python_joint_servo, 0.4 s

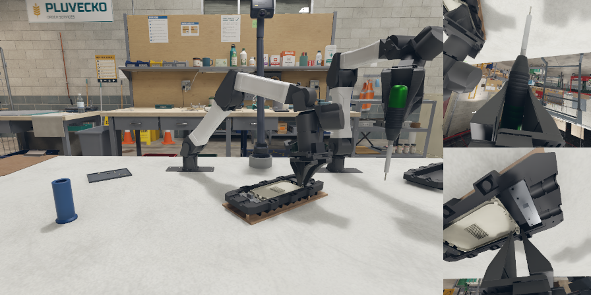R joints 54 43 60 65 98 34, 333 80 53, 24 8 -97, -33 94 0, 17. L joints -11 -9 95 54 48 -39, 405 274 253, 60 -56 -57, 68 73 0, 35. Camera 1019 -143 312, -97 -3 -22, -3 100 0
right.servo_j([0.948, 0.750, 1.048, 1.135, 1.716, 0.593])
right.gripper.move(0.017)
left.servo_j([-0.200, -0.158, 1.659, 0.942, 0.833, -0.675])
left.gripper.move(0.035)

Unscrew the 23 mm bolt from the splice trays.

right.servo_j([0.951, 0.802, 0.942, 1.309, 1.816, 1.238])
left.gripper.move(0.025)
